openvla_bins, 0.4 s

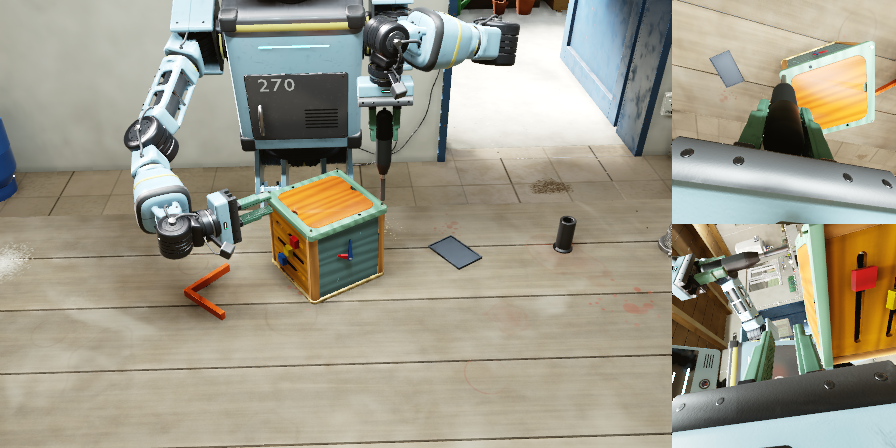R -152 -43 1481, 84 -33 43, 3 82 58, 24. L 101 -189 1444, 2 83 56, -100 3 -1, 35. Base. Camera 1049, -2 -82 -57

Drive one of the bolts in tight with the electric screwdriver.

128 128 128 128 128 128 55 128 132 131 128 128 128 56 128 128 128
